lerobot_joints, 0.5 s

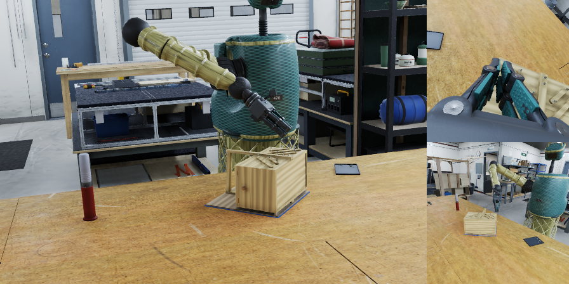R joints 138 54 31 128 -109 -15 -147, 685 -168 229, 51 56 -65, 76 -65 4, 6. Torso joints 601. Base. Camera 2424 -895 626, -94 25 -22, 26 96 -5
{"j1.pos": 137.9, "j2.pos": 54.5, "j3.pos": 30.8, "j4.pos": 128.4, "j5.pos": -109.4, "j6.pos": -14.7, "j7.pos": -146.7, "grip.pos": 5, "t1.pos": 601.4, "forward.pos": 0.0, "left.pos": 0.0, "turn_left.pos": 0.0}

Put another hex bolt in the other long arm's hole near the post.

{"j1.pos": 125.2, "j2.pos": 71.9, "j3.pos": 40.2, "j4.pos": 124.7, "j5.pos": -125.1, "j6.pos": -2.4, "j7.pos": -147.4, "grip.pos": 0, "t1.pos": 601.4, "forward.pos": -0.1, "left.pos": 0.0, "turn_left.pos": 0.0}
